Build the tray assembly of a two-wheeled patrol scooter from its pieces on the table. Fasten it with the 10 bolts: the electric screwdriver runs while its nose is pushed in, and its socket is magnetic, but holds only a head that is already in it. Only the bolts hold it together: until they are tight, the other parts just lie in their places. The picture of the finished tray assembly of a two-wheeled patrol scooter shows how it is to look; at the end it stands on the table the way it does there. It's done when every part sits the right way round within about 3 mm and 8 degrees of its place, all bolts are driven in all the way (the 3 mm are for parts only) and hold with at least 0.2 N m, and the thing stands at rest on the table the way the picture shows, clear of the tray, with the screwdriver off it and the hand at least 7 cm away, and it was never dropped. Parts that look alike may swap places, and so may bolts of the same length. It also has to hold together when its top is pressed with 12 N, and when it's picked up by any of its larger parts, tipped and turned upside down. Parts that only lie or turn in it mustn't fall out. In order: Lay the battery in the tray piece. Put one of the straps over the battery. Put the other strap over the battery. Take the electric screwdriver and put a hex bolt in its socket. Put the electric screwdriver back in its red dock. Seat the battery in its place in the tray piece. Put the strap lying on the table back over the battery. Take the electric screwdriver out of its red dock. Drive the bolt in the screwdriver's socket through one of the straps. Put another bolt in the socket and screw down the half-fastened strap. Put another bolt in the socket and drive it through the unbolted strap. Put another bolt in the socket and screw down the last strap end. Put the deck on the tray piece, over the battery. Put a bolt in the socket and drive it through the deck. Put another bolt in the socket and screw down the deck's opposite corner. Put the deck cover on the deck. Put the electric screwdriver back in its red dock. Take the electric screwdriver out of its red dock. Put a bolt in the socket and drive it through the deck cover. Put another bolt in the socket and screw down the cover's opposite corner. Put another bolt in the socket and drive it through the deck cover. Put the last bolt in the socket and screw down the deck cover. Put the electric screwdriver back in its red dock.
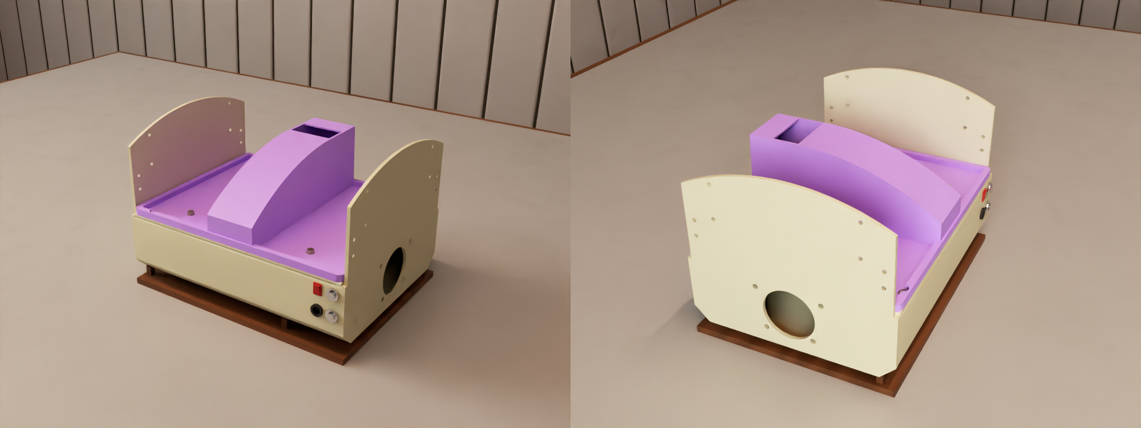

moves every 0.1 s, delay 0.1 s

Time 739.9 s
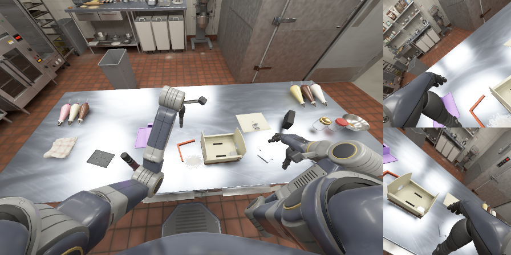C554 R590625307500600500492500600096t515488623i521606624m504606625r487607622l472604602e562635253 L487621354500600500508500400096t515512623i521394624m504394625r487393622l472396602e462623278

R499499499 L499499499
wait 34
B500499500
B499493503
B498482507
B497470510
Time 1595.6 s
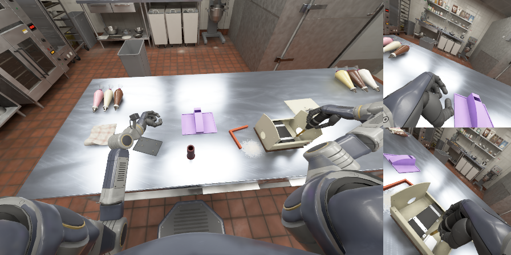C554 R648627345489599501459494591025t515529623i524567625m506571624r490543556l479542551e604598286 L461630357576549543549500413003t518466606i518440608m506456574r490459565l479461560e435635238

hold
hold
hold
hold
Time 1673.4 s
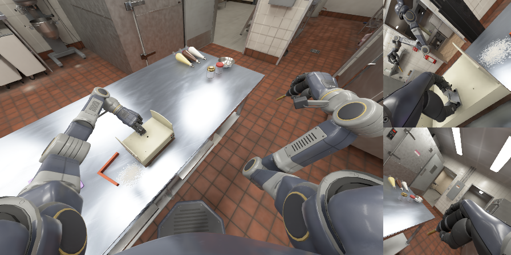C554 R597579347510580560513439578027t514527624i524569625m507570625r490543556l478542551e564624285 L429646350530595509421520558031t516476624i525431625m507430625r490457556l478458551e405593290

L500501498
Lm500521490
Lm500521490
hold
hold
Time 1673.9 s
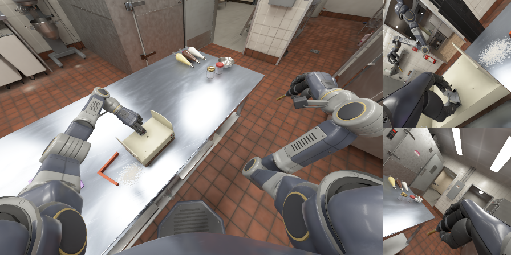C554 R597579348510580560513439578027t514527624i524569625m507570625r490543556l478542551e564624285 L429646350530595509421520558031t516476624i524431625m506430625r490457556l478458551e405593291

hold
hold
hold
hold
hold
hold
Li497515495
hold
hold
Lt507463485
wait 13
Lt506463485
hold
hold
hold
hold
L501498499499500500500
L501496499498501501500
L500497499
L500499499
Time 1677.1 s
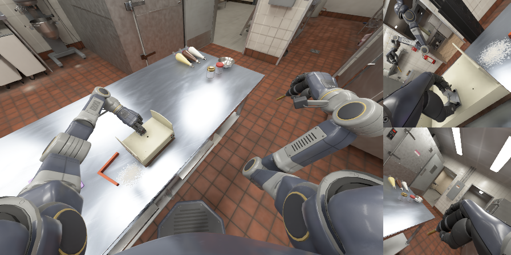C554 R597579347510580560513440579027t514527624i524569625m507570625r490543556l478542551e564624285 L429646350529596507422519559031t516476624i523431625m506430625r490457556l478458551e406592291

L500500498500499499500
L500501498
hold
hold
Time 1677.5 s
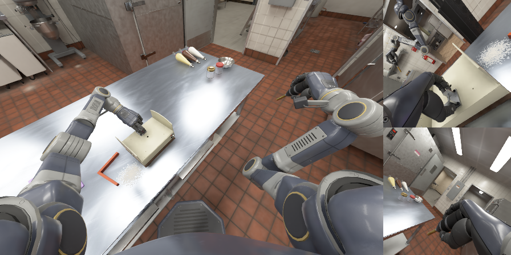C554 R597579348510580560513439578027t514527624i524569625m507570625r490543556l478542551e564624285 L429646350529595508422519559031t516476624i523430625m506430625r490457556l478458551e406592292

hold
hold
hold
hold
hold
hold
Lt505463485
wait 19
Lt504463485
hold
hold
hold
Li499515496
L501501499499500500500
L503500500499501501500
L504499500499501502500
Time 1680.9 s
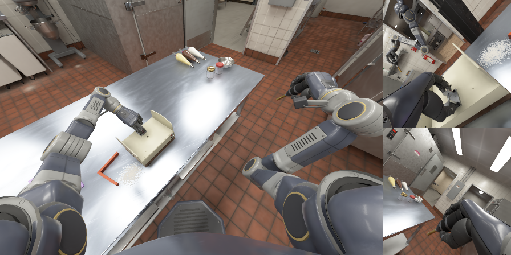C554 R597579348510580560513439578027t514527624i524569625m507570625r490543556l478542551e564624285 L429646350528596507421519559031t516476624i524431625m506430624r490457556l478458551e407592292

L503501500e503495504
L502502500
L502504499
L501505499
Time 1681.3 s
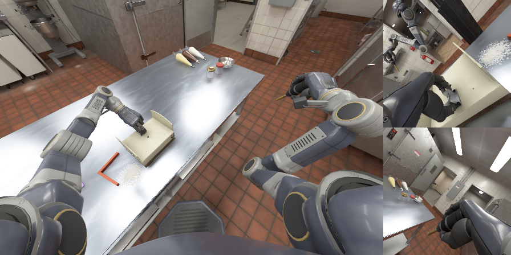C554 R597579348510580560513439578027t514527624i524569625m507570625r490543556l478542551e564624285 L430647351527596506422518559031t516476624i524430625m506430624r490457556l478458551e407591293

L500505500
hold
L502504498
L503505498
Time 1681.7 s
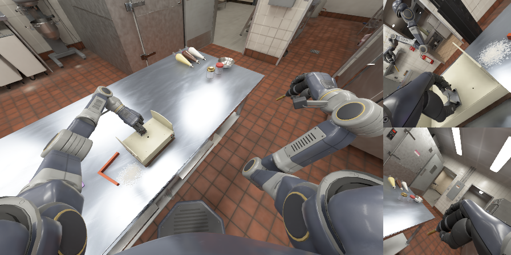C554 R597579348510580560513439578027t514527624i524569625m507570625r490543556l478542551e564624285 L429647351527596506422518560031t516476624i524430625m506430624r490457556l478458551e406591293

L502505499
L502505500t504464486
hold
hold
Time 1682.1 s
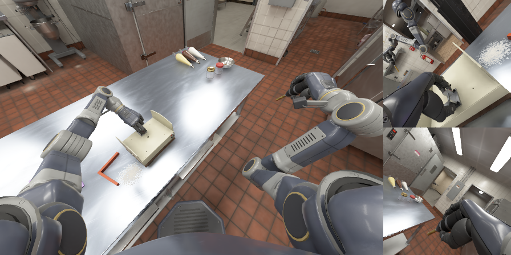C554 R597579348510580560513439578027t514527624i524569625m507570625r490543556l478542551e564624285 L430647351527596506422518559031t516476624i524430625m506430624r490457556l478458551e407591293

hold
hold
hold
hold
hold
Lm499521491
Lt503464486
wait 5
Li497516495
Ri498485495
hold
Rm499484494
Ri498486496
hold
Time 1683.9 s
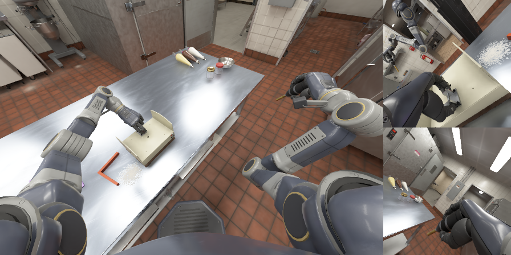C554 R597579348510580560513439578027t514527624i524568625m506569625r490543556l478542551e564624285 L429647351526596506422518560031t516476624i523430625m506430624r490457556l478458551e407591293

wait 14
Lt503464485
L501502500
Rt503530489 L500498500500500501500
L500497500
L500498500
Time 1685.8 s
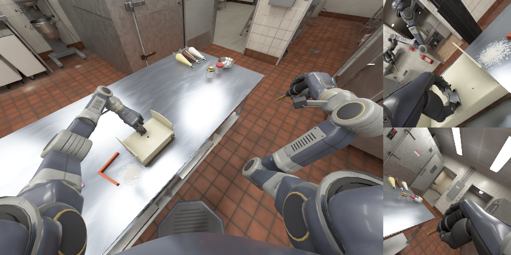C554 R597579348510580560513440579027t514527624i524568625m506569625r490543556l478542551e564624285 L429647350525597506422517560031t516475624i523430625m506430624r490457556l478458551e406591292

L500500501
L501502501
L501502501t502465486
L500502502
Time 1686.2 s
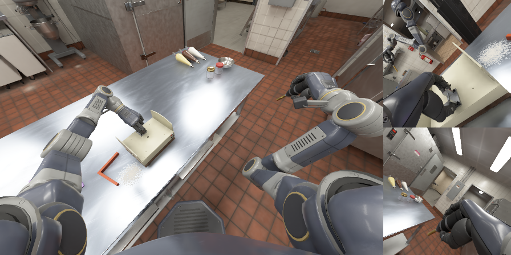C554 R597579348510580560513439578027t514527624i524568625m506569625r490543556l478542551e564624285 L429647351525597506422517560031t516475624i523430625m506430624r490457556l478458551e407591293

L501502502
L502502500
L502502499
hold
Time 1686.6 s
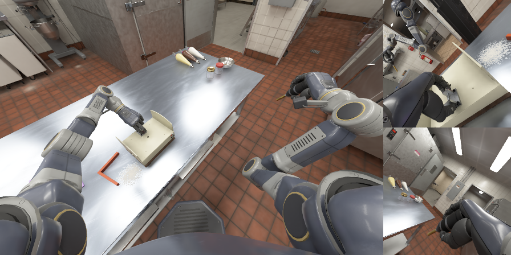C554 R597579348510580560513439578027t514527624i524568625m506569625r490543556l478542551e564624285 L429647351525597506422517560031t516475624i523430625m506430624r490457556l478458551e407591293

L501502500
hold
hold
hold
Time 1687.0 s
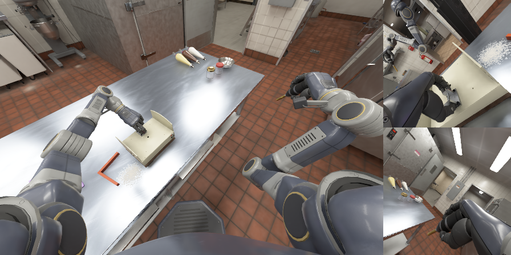C554 R597579348510580560513439578027t514527624i524568625m506569625r490543556l478542551e564624285 L429647351525597506422517560031t516475624i523430625m506430624r490457556l478458551e407591293

hold
hold
hold
hold
Rt504530489 Lt502465486
hold
Li499517495
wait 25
L501501500
L501498500500500500500
L500495501m499521492
hold
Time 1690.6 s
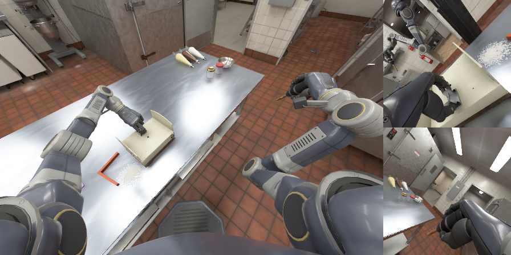C554 R597579348510580560513440579027t514527624i524568625m506569625r490543556l478542551e564624285 L429647350525597506422517560031t516475624i524430625m506429624r490457556l478458551e407591293

L500497501501500500500i497517495
L500499501m500521491
L500501501
L499501501
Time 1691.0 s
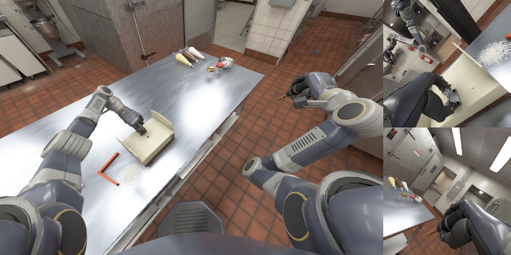C554 R597579348510580560513439578027t514527624i524568625m506569625r490543556l478542551e564624285 L429647351525597506422517560031t516475624i523430625m507429624r490457556l478458551e407591293

Lt501465486
L500500500
L501500500
L500500500
